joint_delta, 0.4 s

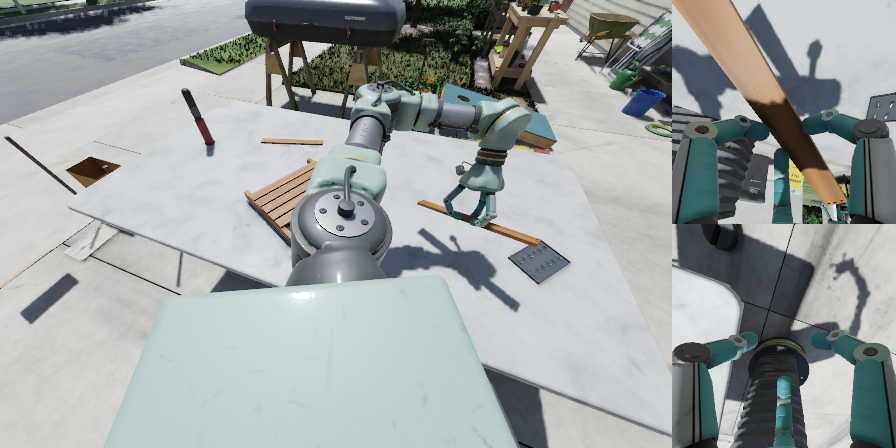R joints 92 11 -100 48 -113 102 -49, 649 -111 891, 0 0 -100, -58 -81 0, 66, tips 0 -41 143, 36 21 143, -35 21 143. L joints 82 76 -86 91 -100 105 12, 408 428 894, -12 -41 -90, 83 45 -31, 36, tips 0 30 133, 19 -15 131, -20 -15 131. Torso joints 318. Base. Head 85 50. Camera 32 79 1347, 5 63 -77, 100 -9 0

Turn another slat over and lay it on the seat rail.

R497555537575514468525499t500501499i500500500m500500500 L484442533532638455684485t500493497i498505498m502506498 T499 B500500500
